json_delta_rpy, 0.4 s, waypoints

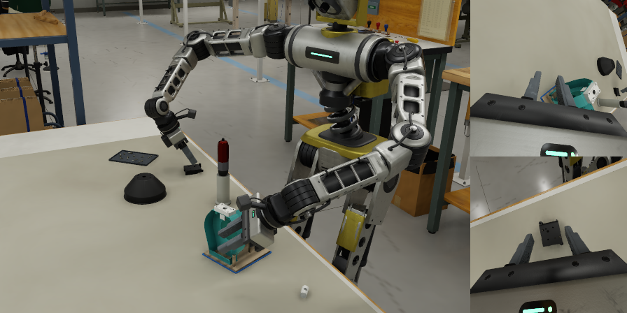R 287 -383 55, -46 20 -87, 41 91 -1, 62. L 623 172 119, 36 -68 -64, -62 -69 39, 30. Base. Camera 1278 920 724, -62 -68 -38, -74 67 1

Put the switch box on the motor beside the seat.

{"right": {"position": {"x": -17.8, "y": 9.2, "z": -36.9}, "rotation": {"roll": 0.0, "pitch": -0.8, "yaw": 0.2}}, "left": {"position": {"x": 0.0, "y": 0.1, "z": 0.1}}, "base": {"forward": -0.2, "left": 0.0, "turn_left": 0.0}}
